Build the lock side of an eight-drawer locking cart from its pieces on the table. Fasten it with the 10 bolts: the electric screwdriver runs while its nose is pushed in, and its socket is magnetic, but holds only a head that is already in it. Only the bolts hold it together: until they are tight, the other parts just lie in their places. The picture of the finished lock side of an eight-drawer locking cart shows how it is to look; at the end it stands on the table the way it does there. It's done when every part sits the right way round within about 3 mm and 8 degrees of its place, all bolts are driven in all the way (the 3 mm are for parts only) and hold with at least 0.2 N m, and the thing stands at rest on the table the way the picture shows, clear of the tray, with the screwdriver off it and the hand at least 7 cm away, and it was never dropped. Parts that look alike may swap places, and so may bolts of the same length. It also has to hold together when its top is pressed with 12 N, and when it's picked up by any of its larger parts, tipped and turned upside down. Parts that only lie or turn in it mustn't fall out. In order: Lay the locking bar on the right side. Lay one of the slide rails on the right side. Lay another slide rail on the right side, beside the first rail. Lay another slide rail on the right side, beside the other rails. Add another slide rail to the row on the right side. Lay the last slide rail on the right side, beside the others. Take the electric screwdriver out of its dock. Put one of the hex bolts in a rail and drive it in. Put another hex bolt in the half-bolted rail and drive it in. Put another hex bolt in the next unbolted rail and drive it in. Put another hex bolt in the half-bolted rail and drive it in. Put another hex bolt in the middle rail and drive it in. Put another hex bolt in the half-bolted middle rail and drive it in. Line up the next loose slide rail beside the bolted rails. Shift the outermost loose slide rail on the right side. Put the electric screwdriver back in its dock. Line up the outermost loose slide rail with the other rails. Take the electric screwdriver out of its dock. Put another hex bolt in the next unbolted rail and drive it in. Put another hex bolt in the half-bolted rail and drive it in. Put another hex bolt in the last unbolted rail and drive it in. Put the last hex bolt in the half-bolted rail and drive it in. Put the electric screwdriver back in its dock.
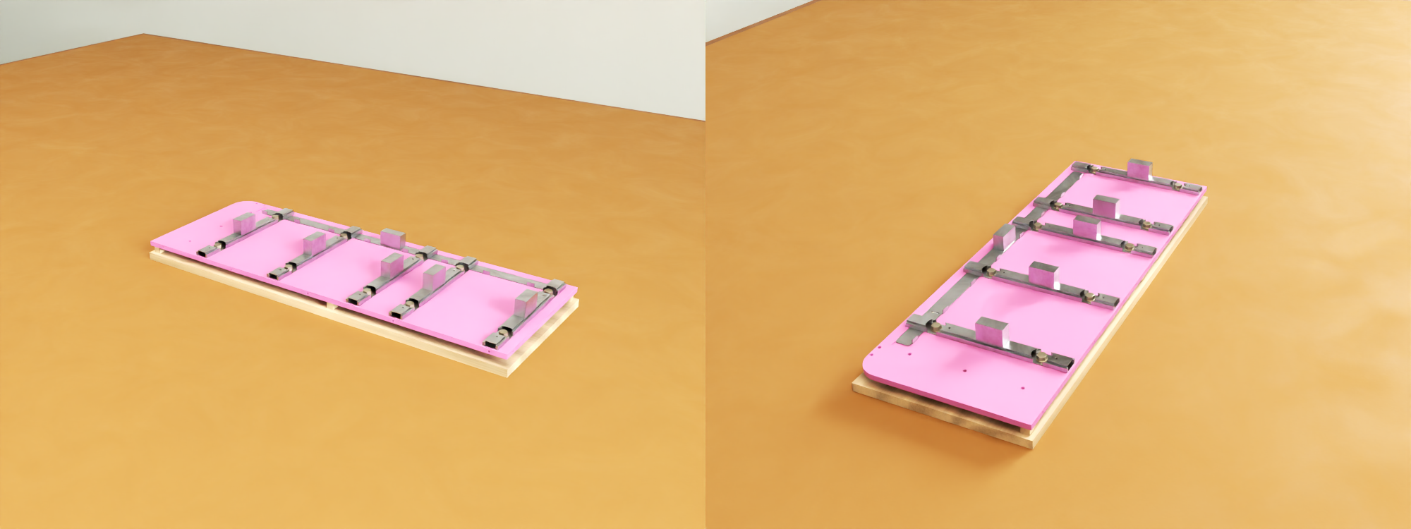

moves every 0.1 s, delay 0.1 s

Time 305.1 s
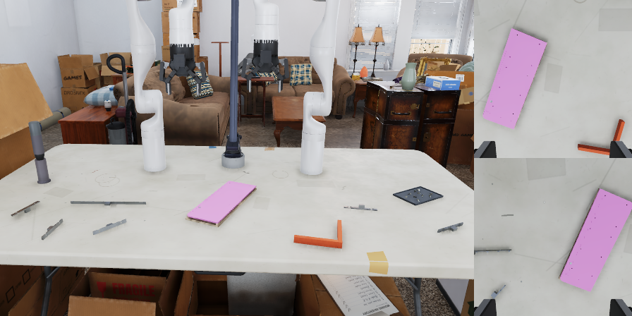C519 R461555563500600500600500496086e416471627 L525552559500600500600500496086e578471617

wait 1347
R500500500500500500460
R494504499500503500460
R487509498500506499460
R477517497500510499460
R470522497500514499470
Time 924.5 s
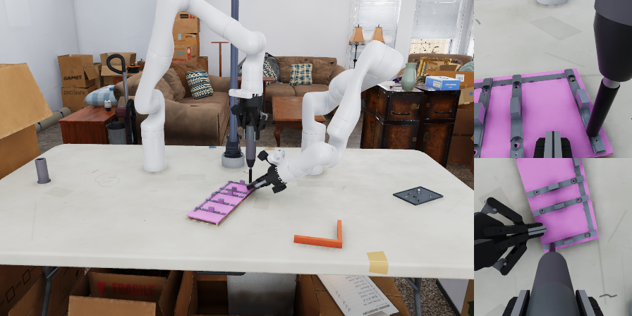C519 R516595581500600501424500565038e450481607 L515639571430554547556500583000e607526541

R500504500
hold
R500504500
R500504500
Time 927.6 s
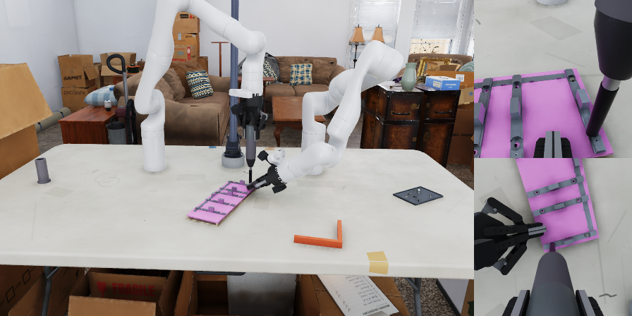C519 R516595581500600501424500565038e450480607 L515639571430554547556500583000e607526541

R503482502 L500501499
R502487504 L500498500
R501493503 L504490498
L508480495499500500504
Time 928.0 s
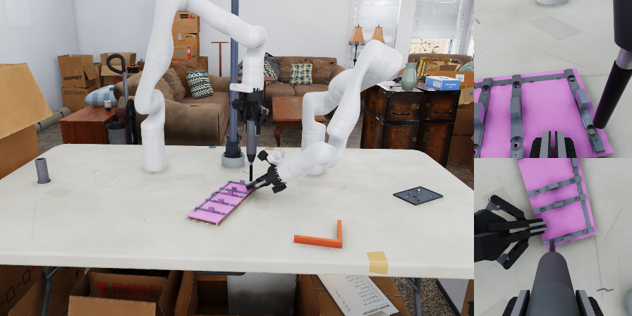C519 R516590582500600501424499565038e449480608 L515638570431554547556500583005e607526541

R500498500 L519475487498499497500e501466522
L530475482498499494500
L540480480497498492500
L547486485497498491500
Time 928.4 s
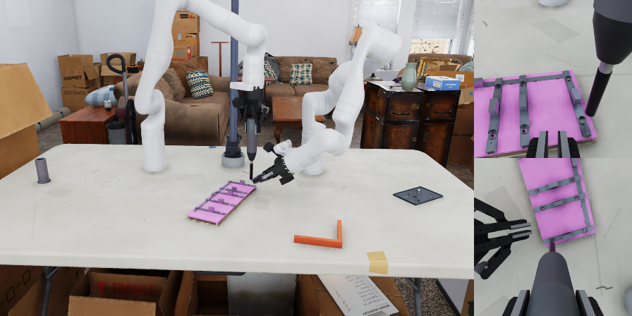C519 R517589582500600501424499565038e449480608 L525628565433560545555499584008e608509553

L551491490497499490500e502471529
L553494494496499490500
L553496497496499491500
L553497498497498491500
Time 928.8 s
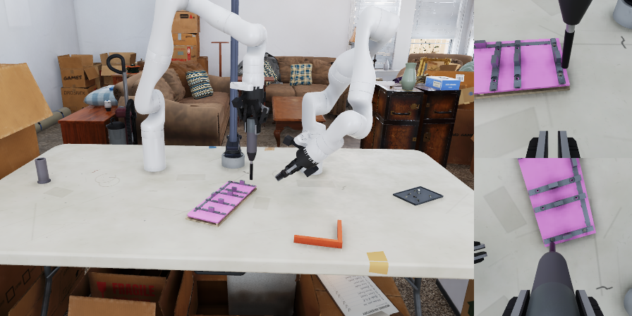C519 R517590582500600501424499565038e449480608 L546624561441571539552497585008e610498565

L553498500497498490500e501482524
L554499501496498490500
L555499502496498491500
L554500502496498491500
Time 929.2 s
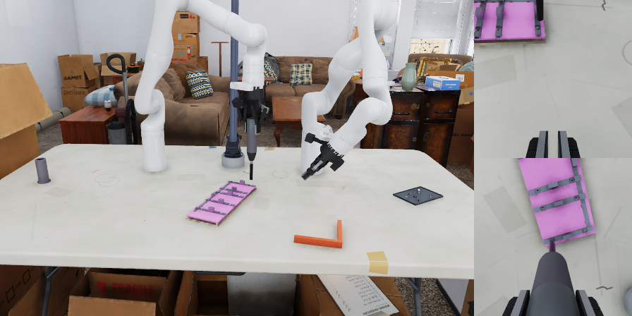C519 R517590582500600501424499565038e449480608 L566624561448579534549495587008e612492573

L554500501496498490500
L554499500496498490500
L555499500496498490500e500492515
L554499501496498491500
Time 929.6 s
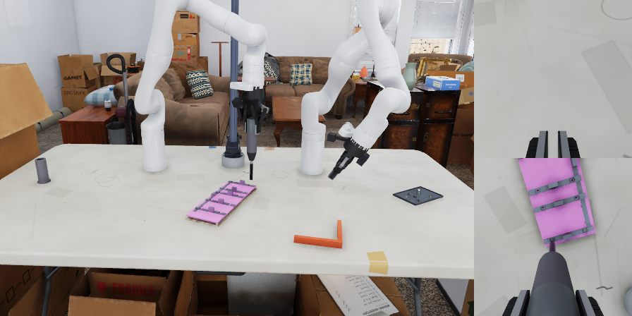C519 R517590582500600501424499565038e449480608 L589623562458587527545494589008e614488582

L553499502496498491500
L553498502496498490500
L553497502496498490500
L554497501495497491500
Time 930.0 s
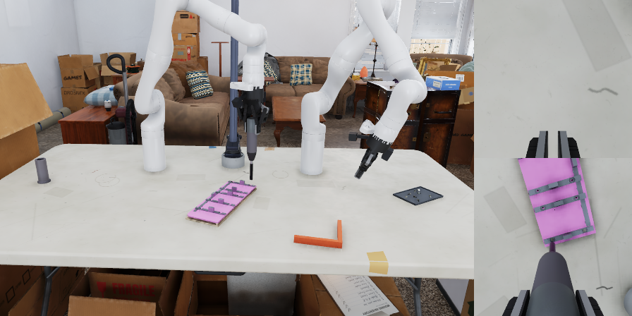C519 R517590582500600501424499565038e449480608 L611623563469593520541494591008e616485589

L554497501495497491500
L553497501495497491500
L553498501495498491500
L552499501495498491500e506501505
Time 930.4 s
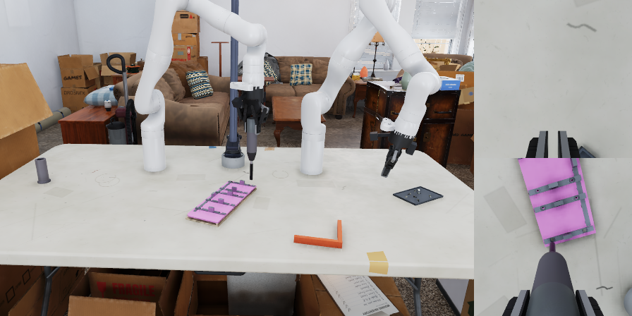C519 R517590582500600501424499565038e449480608 L634621563481597512537496593008e618484594

L552504501495497491500
L550511502495497491500
L540523502495497492500
L526535499495497492500e522513495
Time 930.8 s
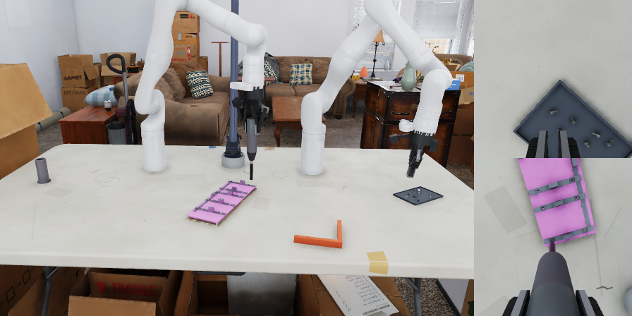C519 R517589582500600501424499565038e449480608 L658624564494600504532498595008e625486596

L512538500
L503530499498500497500
L499518500
hold
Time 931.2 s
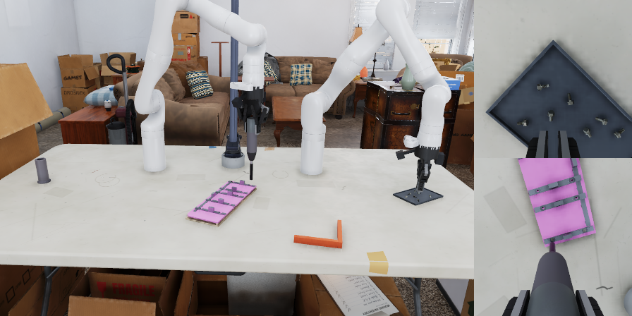C519 R517589582500600501424499565038e449480608 L664637564499600500530500595008e632491593

L499501500
hold
hold
hold
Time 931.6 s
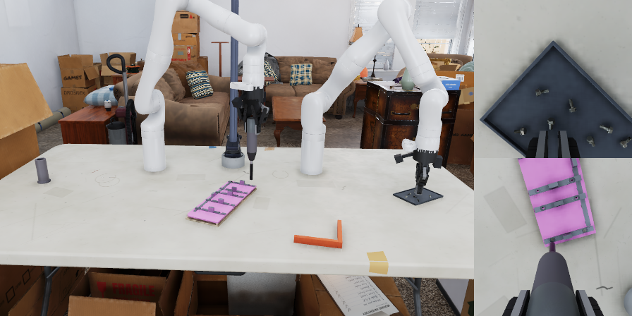C519 R517590582500600501424499565038e449480608 L663639564500600500530500595008e633492592

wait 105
L501501499
L501504499
L501506498
L501505499
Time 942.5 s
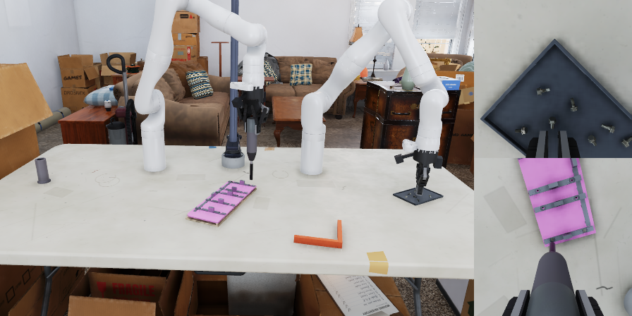C519 R517590582500600501424499565038e449480608 L663639564500600500530500595008e633492592

L501504499
L500505500
L500505500
L499504500
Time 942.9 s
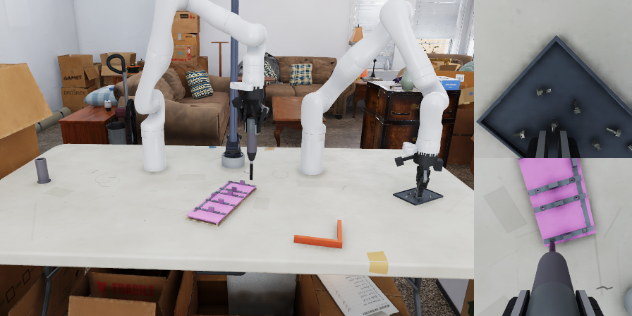C519 R517590582500600501424499565038e449480608 L664642564500600500530500595008e634494591

L499503500
L500502500
L500502500
hold
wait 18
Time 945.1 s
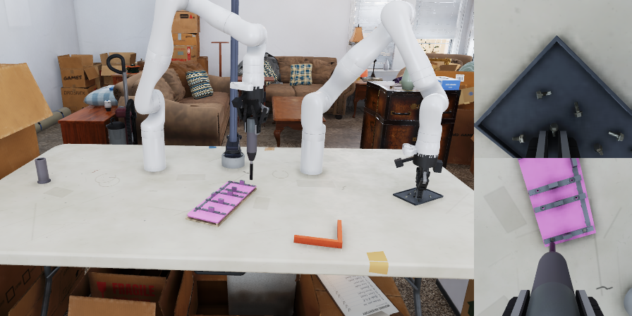C519 R517590582500600501424499565038e449480608 L664642564500600500530500595008e635494590

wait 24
L500502500500500500497
hold
hold
hold
hold
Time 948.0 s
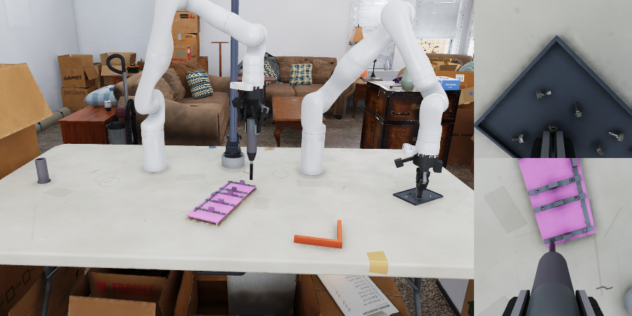C519 R517590582500600501424499565038e449480608 L664643564500600500530500595002e635494590

hold
hold
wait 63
R500496500 L500500500
R500486500 L500493501
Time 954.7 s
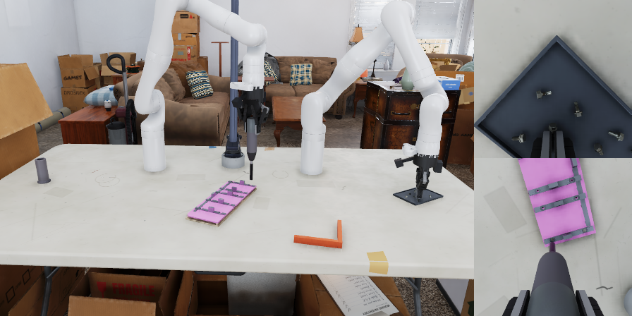C519 R517589582500600501424499565038e449480608 L664643564500600500530500595002e635494590

R499475499 L500484502500501501500
R493468497500499500500 L498471501501501503500
R485469495 L491465500503501506500
R476476492 L477464499505501508500
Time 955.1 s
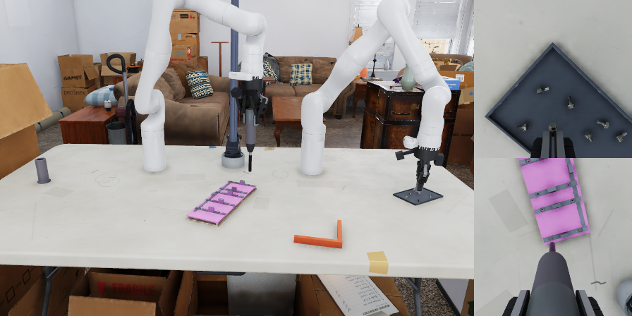C519 R515580582500600501423499564038e446478610 L663634564497600501531500595002e632491594

R469484490500499500500 L462471501506501510500
R465491488 L452481500506502511500
R466493488 L449488500505502511500
R470496490 L446492499505502511500
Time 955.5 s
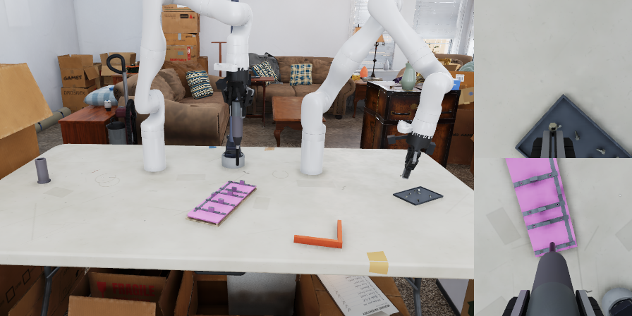C519 R500573577500600501423499563038e434474615 L644623564482598509534497594002e625486596

R477496492 L445493499505501511500
R488496496 L444494500506501511500
R495498499 L444493502506501511500
L444493502505502512500
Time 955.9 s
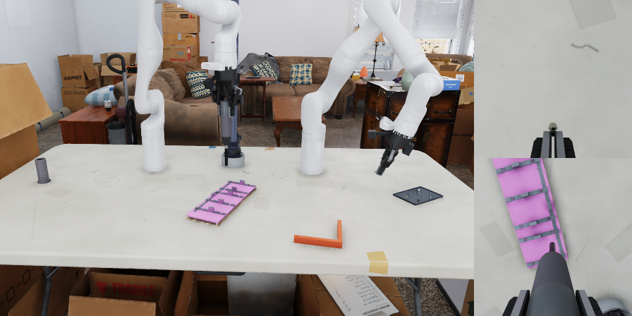C519 R494573575500600501423499564038e431473617 L621620564468593517536495593002e621485594

L446493501505501512500e495502490
L446494501505501511500
L445494501505501511500
L445495501504501512500
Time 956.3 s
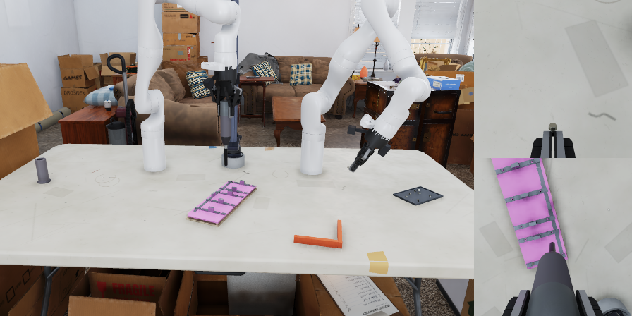C519 R494573575500600501423499564038e431473617 L601617564456587523538495592002e619486591

L446497501504501512500
L447499500504501511500
L447502501505501511500
L448505500505501512500
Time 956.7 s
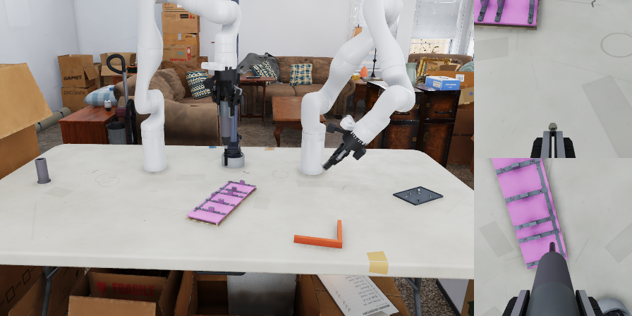C519 R494573575500600501423499564038e431473617 L575616565442575531541495591002e619490583

L449508499504501512500e505521470
L448509500504501511500
L447509501504501511500
L448507501504500511500
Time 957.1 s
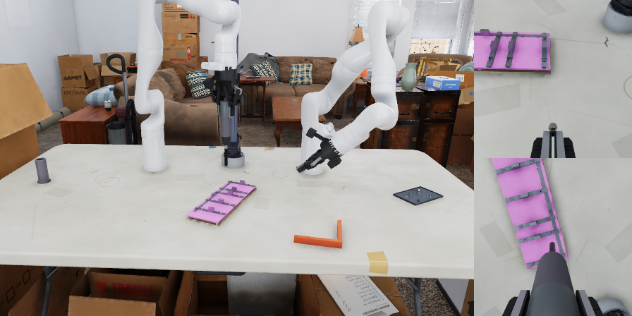C519 R494573575500600501423499564038e431473617 L556619565433565536544495590002e620497573

L448506500504500511500
L448505501504500511500
L448505501503500512500e499536467
L449507501503500512500
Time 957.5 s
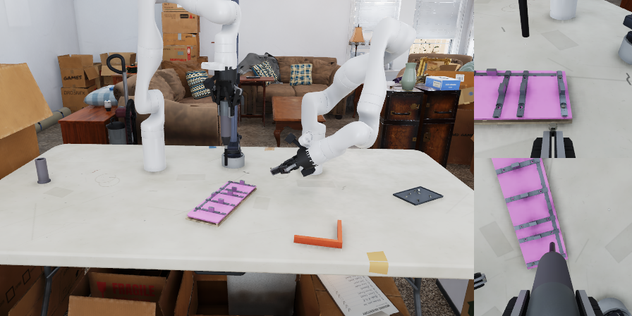C519 R494573575500600501423499564038e431473617 L531622565423549541545497589002e621513555

L449509501504500511500
L448509504504499511500
L448508507503499511500
L454506511503499509500e490544475
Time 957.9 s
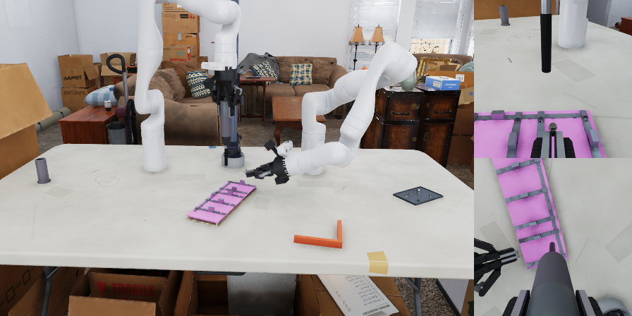C519 R494573575500600501423499564038e431473617 L509625567417533544546499589002e618533541

L461503513502499507500
L471502512501499504500
L481502508
L491501503
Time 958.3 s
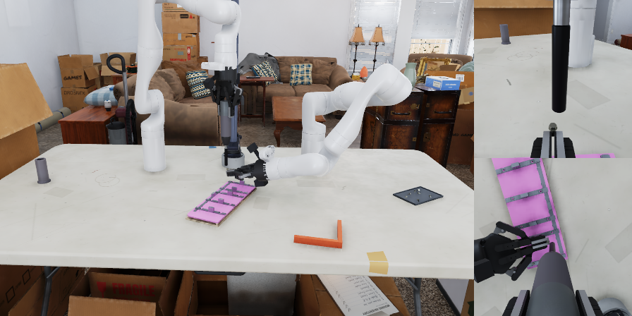C519 R494573575500600501423499564038e431473617 L497626572415526545546500589002e614543536

hold
hold
hold
hold
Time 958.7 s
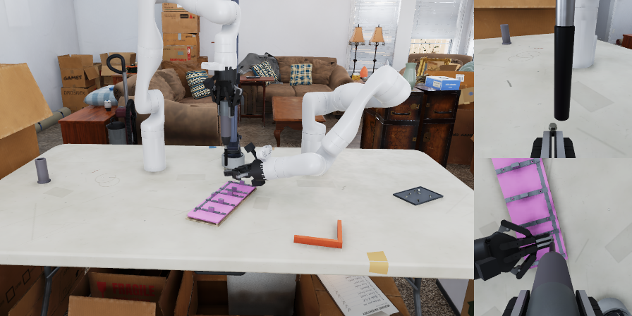C519 R494573575500600501423499564038e431473617 L496626572414527544546500589002e614544535

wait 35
R500499499
R498501498500501500500
R497502497500502500500
R497503497500502500500
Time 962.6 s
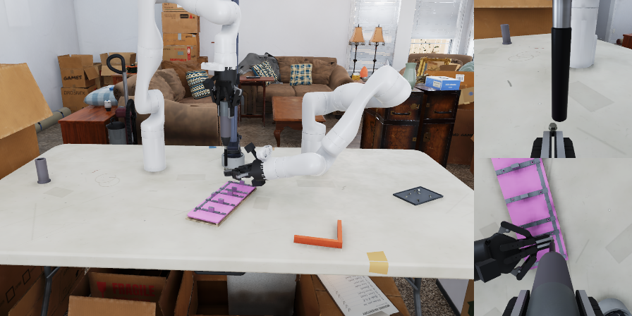C519 R493574574500600501424499565038e431473617 L496626572414527544546500589002e614544535

R499502498500502500500
R499502499
R499502500
R500501500
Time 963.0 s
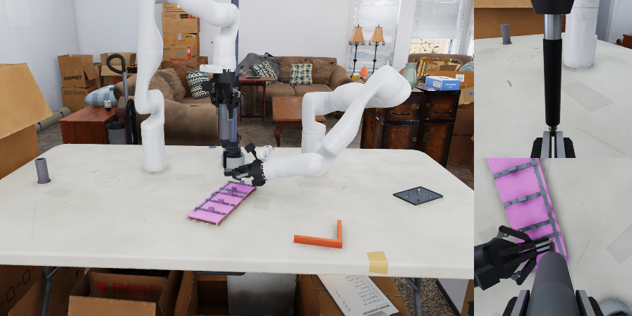C519 R493575573500600501425499566038e431473616 L496626572414527544546500589002e614544535

R500500500
hold
R500499500
hold
R500499500
hold
R500500500
R500500500
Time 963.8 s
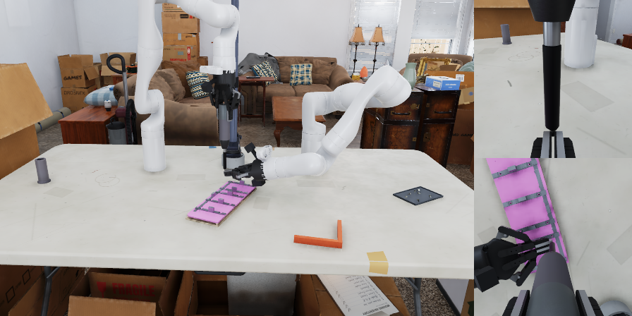C519 R493576573500600501425499566038e431473616 L496626572414527544546500589002e614544535

R500501500
hold
hold
hold
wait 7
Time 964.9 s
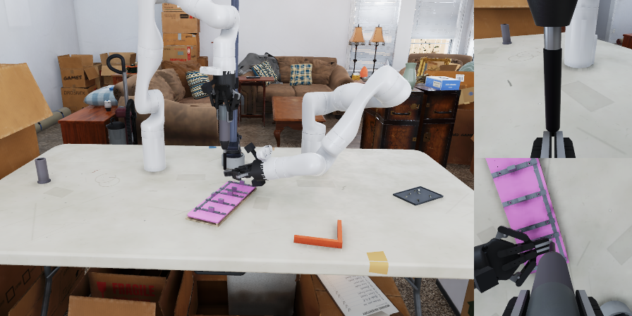C519 R493576573500600501425499566038e431473616 L496626572414527544546500589002e614544535

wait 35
L500499500500500500506
L500500500
hold
hold
hold
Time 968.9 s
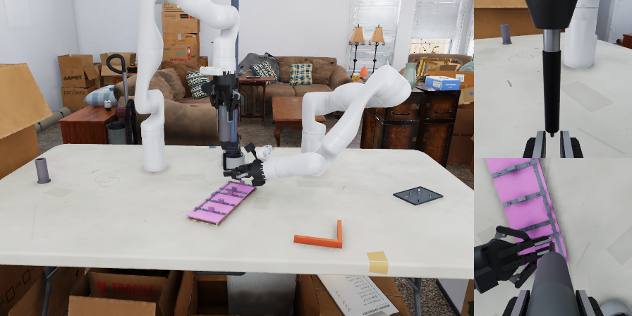C519 R493576573500600501425499566038e431473616 L496626572414527544546500589012e614544535

hold
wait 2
R500498500
L502501498
L505502495
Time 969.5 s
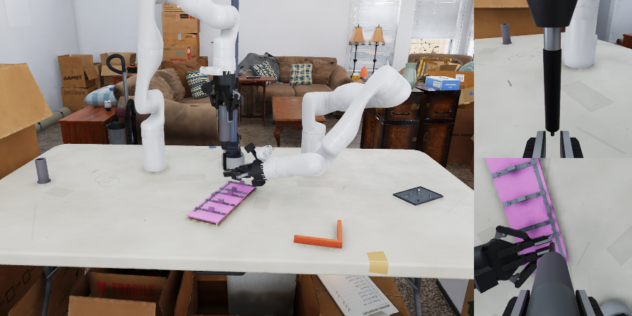C519 R493576573500600501425499566038e431473616 L496626572414527544546500589012e614544535

L509502492499500498500
L512502491497499495488
R501505500 L515503491495498491500
R502515501 L519504492494498487500
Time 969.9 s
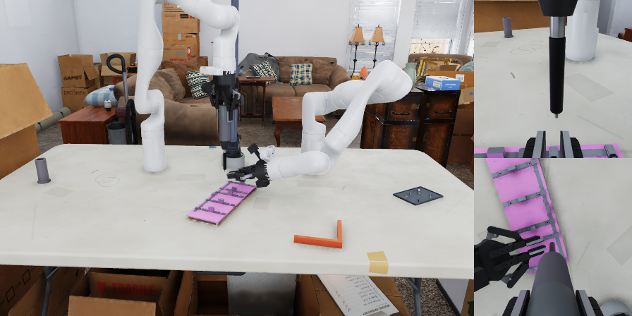C519 R493576573500600501425499566038e431473616 L500627569415532542545500589012e614540537

R502523502 L519508493493498485500
R501525502 L515515494493497485500
R501523501 L509517498495498489500
R500519500 L504514499
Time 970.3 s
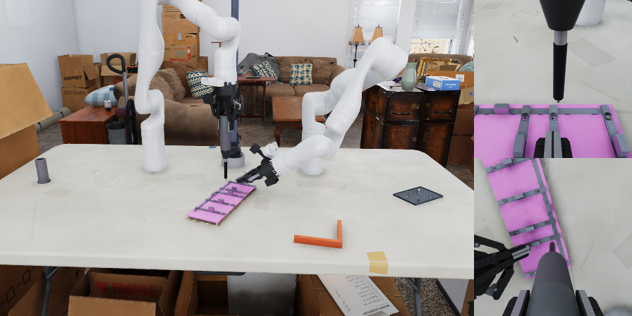C519 R493587574500600501425499566038e434475613 L507633566423553535541500591000e610524543

R500511500 L501511500
R500504500 L500511499
L499508500e498506496
R500498500
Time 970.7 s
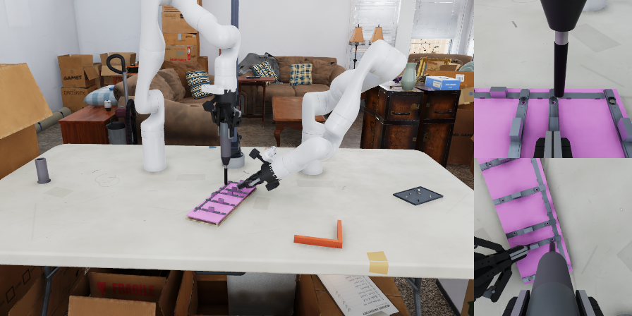C519 R494591574500600501425499566038e435475612 L507637566424554535541500591000e610526542

hold
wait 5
R500499500
hold
hold
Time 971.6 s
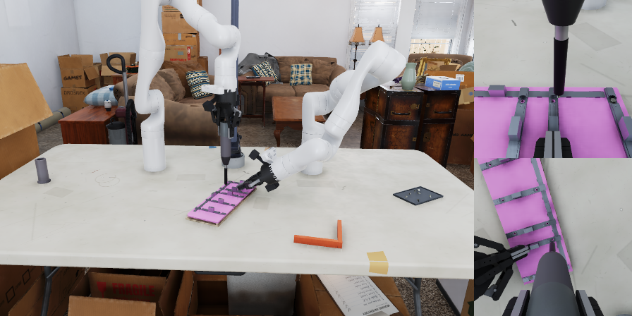C519 R493591574500600501425499566038e435475612 L507637566424554535541500591000e609527541

hold
hold
hold
hold
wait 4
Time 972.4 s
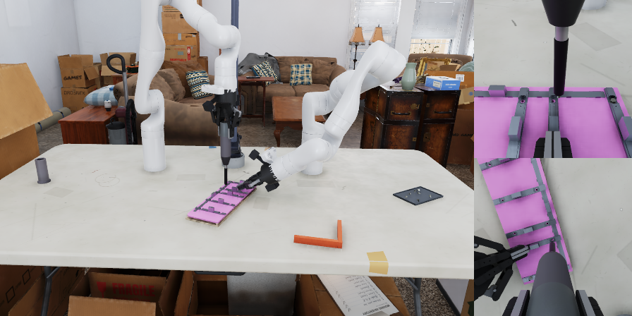C519 R493591574500600501425499566038e435475612 L507637566424554535541500591000e609527541

hold
hold
hold
hold
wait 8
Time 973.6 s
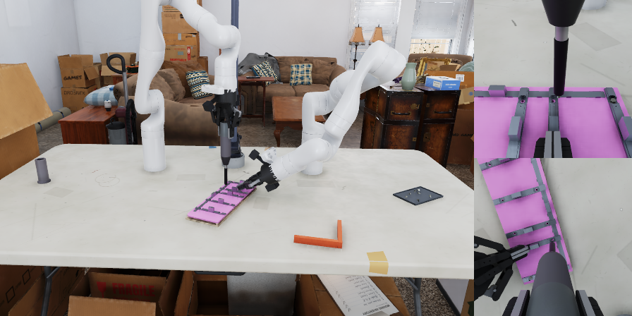C519 R493591574500600501425499566038e435475612 L507637566424554535541500591000e609527541

hold
hold
hold
hold
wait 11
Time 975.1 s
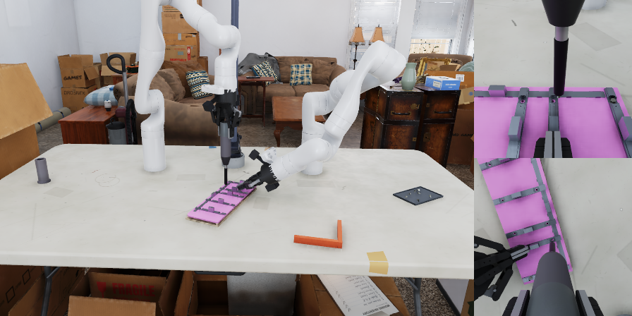C519 R493591574500600501425499566038e435475612 L507637566424554535541500591000e609527541

hold
hold
hold
hold
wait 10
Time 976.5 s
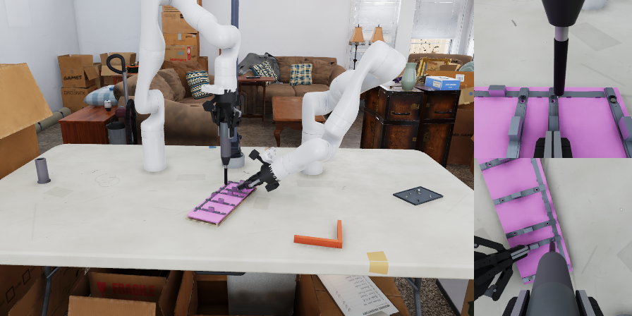C519 R493591574500600501425499566038e435475612 L507637566424554535541500591000e609527541

hold
hold
hold
hold
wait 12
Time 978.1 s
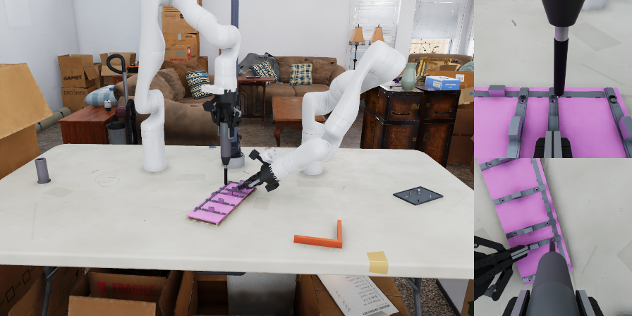C519 R493591574500600501425499566038e435475612 L507637566424554535541500591000e609527541

hold
hold
hold
hold
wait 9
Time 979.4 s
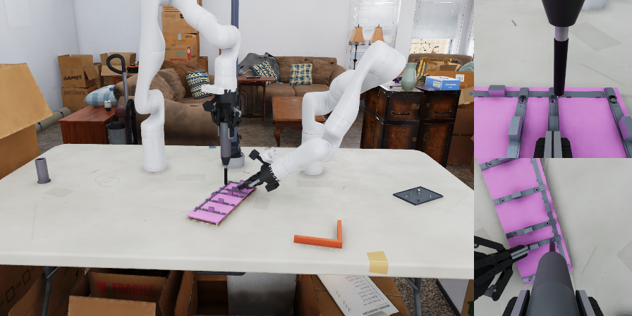C519 R493591574500600501425499566038e435475612 L507637566424554535541500591000e609527541

hold
hold
hold
hold
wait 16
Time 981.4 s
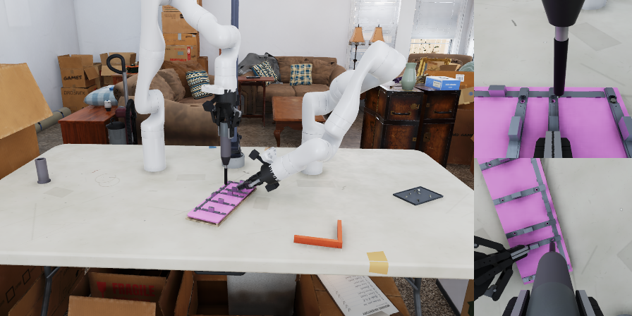C519 R493591574500600501425499566038e435475612 L507637566424554535541500591000e609527541

L501502500
L502504499
L502506498
L502507498
L502508497
